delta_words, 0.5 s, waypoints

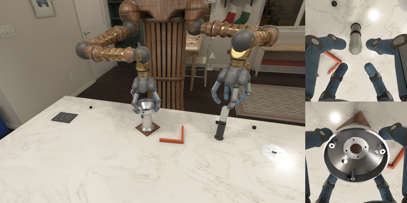R -61 499 764, -1 100 0, 80 1 -60, 124, tips 0 -73 179, 72 -2 179, 0 70 179, -71 -2 179. L 346 430 664, 0 100 0, 98 0 -19, 61, tips 0 40 179, 40 0 179, 0 -40 179, -40 0 179. Base. Camera 1434, -2 53 85, 100 5 0

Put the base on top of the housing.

R down 1 open 15t500490500i509501500m500510500r490500500 L right 0 open 1t500500500i501500500m500499500r499500500 B500500500
